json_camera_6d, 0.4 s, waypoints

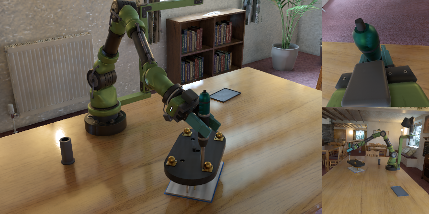R 133 58 1014, 69 64 -33, -64 33 -70, 35. Camera 718, -2 -91 -42
{"arm": {"position": [0.133, 0.058, 1.014], "rotation": [0.336, -0.692, -0.639, -0.637, 0.333, -0.695], "gripper": 0.035}}

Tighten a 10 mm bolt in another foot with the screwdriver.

{"arm": {"position": [0.131, 0.053, 1.014], "rotation": [0.336, -0.691, -0.640, -0.636, 0.335, -0.695], "gripper": 0.000}}
